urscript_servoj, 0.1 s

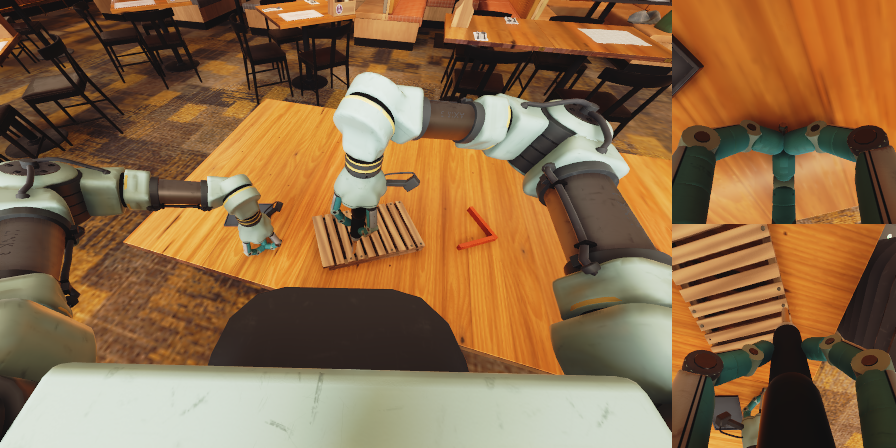R joints 90 20 -81 118 -128 122 86, 391 -36 214, 0 0 -100, -87 50 0, 22, tips 0 -17 146, 20 13 146, -14 7 147. L joints 83 44 -112 108 -127 78 -51, 442 229 -1, 0 0 -100, -13 -99 0, 0, tips 0 8 132, 7 -4 132, -7 -4 132. Torso joints 341. Base. Camera 99 2 606, 58 1 -81, 2 -100 0
servoj([1.5700, 0.3449, -1.4085, 2.0508, -2.2340, 2.1258, 1.5023]) # right
rq_move(215) # right
set_thumb([0.000, -0.017, 0.146]) # right
set_index([0.020, 0.013, 0.146]) # right
set_middle([-0.014, 0.007, 0.147]) # right
servoj([1.4400, 0.7695, -1.9559, 1.8864, -2.2109, 1.3605, -0.8948]) # left
rq_move(255) # left
set_thumb([0.000, 0.008, 0.132]) # left
set_index([0.007, -0.004, 0.132]) # left
set_middle([-0.007, -0.004, 0.132]) # left
set_torso([0.341])
set_base([0.000, 0.000, 0.0000])

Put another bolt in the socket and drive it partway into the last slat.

servoj([1.5722, 0.3445, -1.4067, 2.0521, -2.2322, 2.1278, 1.5029]) # right
rq_move(241) # right
set_thumb([0.001, 0.002, 0.136]) # right
set_index([-0.008, -0.004, 0.126]) # right
set_middle([0.010, -0.003, 0.132]) # right
servoj([1.4899, 0.7836, -1.9487, 1.9250, -2.1881, 1.4011, -0.9041]) # left
set_thumb([0.000, 0.004, 0.130]) # left
set_index([0.003, -0.001, 0.129]) # left
set_middle([-0.003, -0.001, 0.129]) # left
set_base([0.000, 0.000, 0.0003])
